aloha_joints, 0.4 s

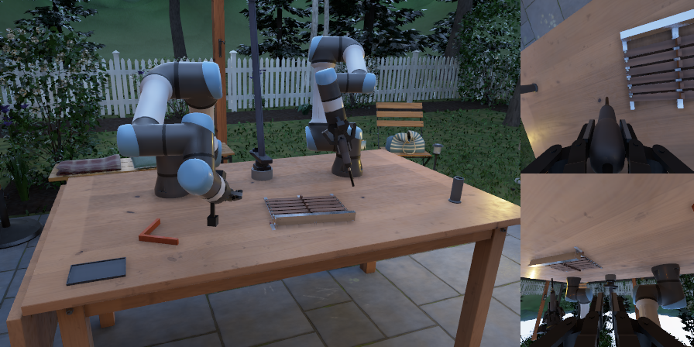R joints -11 40 65 48 74 10, 604 -320 178, -74 43 -52, -51 -86 0, 11. L joints 26 -16 123 107 107 6, 357 209 226, 13 28 -95, -31 -90 -30, 34. Camera 1639 -569 612, -90 31 -32, 32 95 1
[0.446, -0.274, 2.147, 1.874, 1.872, 0.111, 0.40, -0.193, 0.705, 1.128, 0.833, 1.290, 0.178, 0.13]

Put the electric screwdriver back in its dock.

[0.122, -0.392, 2.175, 1.873, 1.804, -0.207, 0.29, -0.192, 0.705, 1.127, 0.833, 1.290, 0.178, 0.12]
